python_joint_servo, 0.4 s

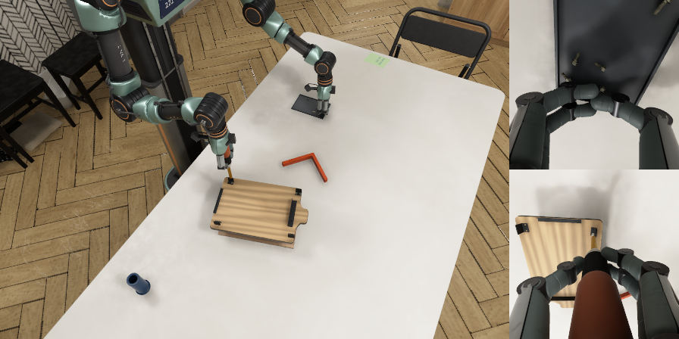R joints -1 11 115 16 -112 -108, 398 -265 233, 1 6 -100, -42 91 6, 18, tips 0 -18 145, 12 16 146, -12 18 146. L joints 20 6 44 10 -57 -86, 515 280 5, 14 -5 -99, -18 98 -8, 0, tips 0 5 128, 12 -4 129, -12 -4 129. Torso joints 899. Base. Camera 828 -720 1088, -32 45 -83, 86 51 -5
right.servo_j([-0.025, 0.197, 1.999, 0.281, -1.949, -1.891])
right.gripper.move(0.018)
right.move_thumb(0.000, -0.018, 0.145)
right.move_index(0.012, 0.016, 0.146)
right.move_middle(-0.012, 0.018, 0.146)
left.servo_j([0.351, 0.097, 0.775, 0.177, -0.987, -1.494])
left.gripper.move(0.000)
left.move_thumb(0.000, 0.005, 0.128)
left.move_index(0.012, -0.004, 0.129)
left.move_middle(-0.012, -0.004, 0.129)
torso.move(0.899)
base.move(0.000, 0.000, 0.000)

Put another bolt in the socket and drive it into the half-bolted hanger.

right.servo_j([-0.025, 0.197, 2.001, 0.282, -1.951, -1.890])
right.gripper.move(0.004)
right.move_thumb(0.000, 0.013, 0.129)
right.move_index(0.012, -0.007, 0.136)
right.move_middle(-0.012, -0.010, 0.132)
left.servo_j([0.296, 0.105, 0.933, 0.178, -1.089, -1.474])
left.move_thumb(0.000, 0.004, 0.128)
left.move_index(0.012, -0.003, 0.129)
left.move_middle(-0.012, -0.003, 0.129)
